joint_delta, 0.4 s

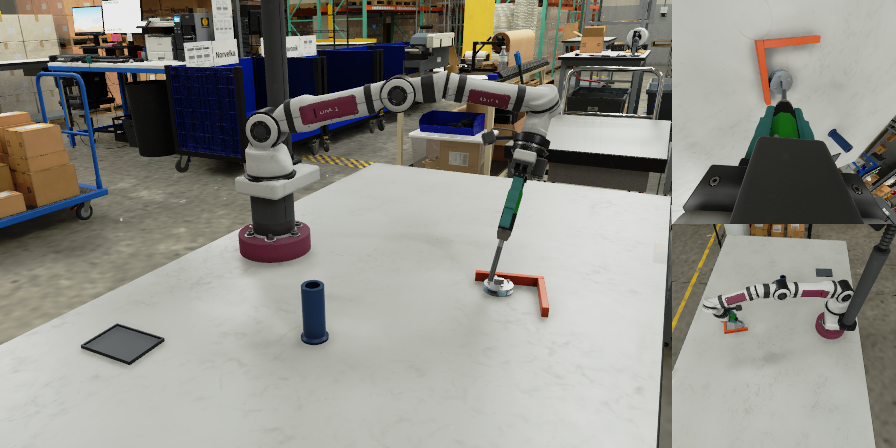R joints -18 70 30 -60 116 -25, 518 77 129, -11 -42 -90, 12 -90 41, 27. Camera 748 -943 504, -49 80 -35, 86 51 -3

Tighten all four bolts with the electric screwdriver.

R501483506512498496473
